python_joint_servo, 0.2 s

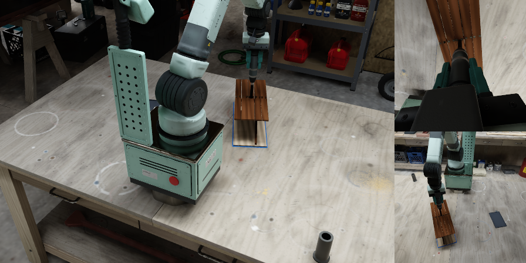R joints 13 27 7 105 -4 48 -25, 463 -89 276, 0 0 -100, 37 -93 0, 31. Camera -927 -554 1003, 72 37 -58, 45 -89 -1
arm.servo_j([0.225, 0.478, 0.126, 1.826, -0.075, 0.843, -0.445])
arm.gripper.move(0.031)

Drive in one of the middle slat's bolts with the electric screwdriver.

arm.servo_j([0.226, 0.479, 0.126, 1.820, -0.075, 0.848, -0.446])
arm.gripper.move(0.000)
